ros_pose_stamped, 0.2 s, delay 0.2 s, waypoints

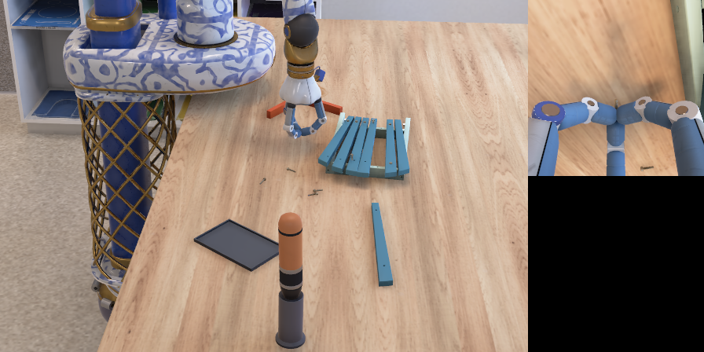R 306 -269 22, 0 0 -100, 54 -84 0, 1, tips 0 -8 132, 7 4 132, -8 4 132. Base. Camera 364 -2064 903, -7 87 -48, 100 8 0
pose: {position: {x: 0.3063, y: -0.2686, z: 0.0224}, orientation: {x: 0.959, y: 0.282, z: 0.002, w: 0.001}}
gripper: {position: 0.0005}
thumb: {thumb_x: 0.0000, thumb_y: -0.0077, thumb_z: 0.1317}
index: {index_x: 0.0074, index_y: 0.0043, index_z: 0.1318}
middle: {middle_x: -0.0075, middle_y: 0.0041, middle_z: 0.1318}
base: {forward: 0.0000, left: 0.0000, turn_left: 0.000}

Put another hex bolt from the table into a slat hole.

pose: {position: {x: 0.3198, y: -0.2736, z: 0.0569}, orientation: {x: 0.959, y: 0.282, z: 0.001, w: 0.000}}
gripper: {position: 0.0003}
thumb: {thumb_x: 0.0000, thumb_y: -0.0055, thumb_z: 0.1305}
index: {index_x: 0.0035, index_y: 0.0023, index_z: 0.1288}
middle: {middle_x: -0.0030, middle_y: 0.0013, middle_z: 0.1283}
base: {forward: 0.0001, left: 0.0004, turn_left: 0.000}
